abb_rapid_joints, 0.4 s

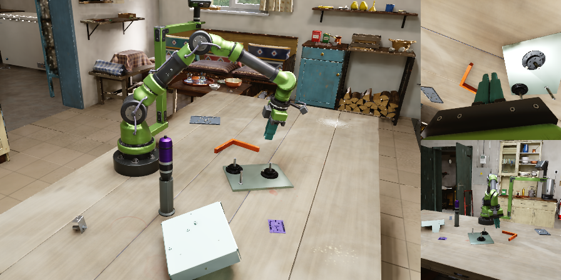R joints -31 39 -8 78 -8 87 143, 410 243 875, -21 11 -97, 48 -86 -20, 6. Camera 668 -895 1361, -36 84 -41, 91 41 4
MoveAbsJ [-30.8,39.1,-8.3,77.6,-8.3,87.1,142.7], vmax, fine, tool0;
g_MoveTo 6.2;

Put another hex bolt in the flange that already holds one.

MoveAbsJ [-29.4,42.9,-17.6,77.3,-6.0,78.5,158.8], vmax, fine, tool0;
g_MoveTo 0.2;
